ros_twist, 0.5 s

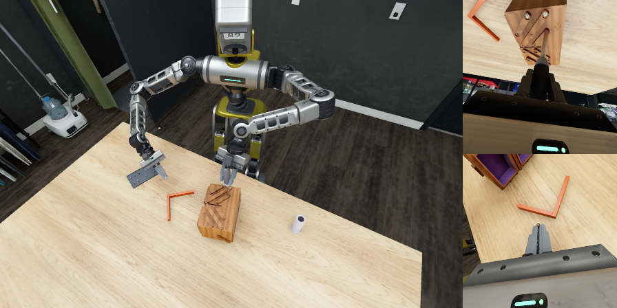R 483 -256 93, 34 59 -74, 82 -56 -7, 2. L 538 82 272, 52 -15 -84, 28 96 0, 29. Base. Camera 969 240 1000, -60 -18 -78, -25 97 -3

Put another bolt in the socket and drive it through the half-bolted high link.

right_twist: {linear: {x: 0.066, y: 0.215, z: 0.051}, angular: {x: 0.77, y: -0.59, z: 0.08}}
right_gripper: {position: 0.000}
left_twist: {linear: {x: 0.000, y: 0.000, z: -0.002}, angular: {x: 0.00, y: 0.00, z: 0.00}}
left_gripper: {position: 0.020}
cmd_vel: {linear: {x: 0.000, y: 0.000}, angular: {z: 0.000}}
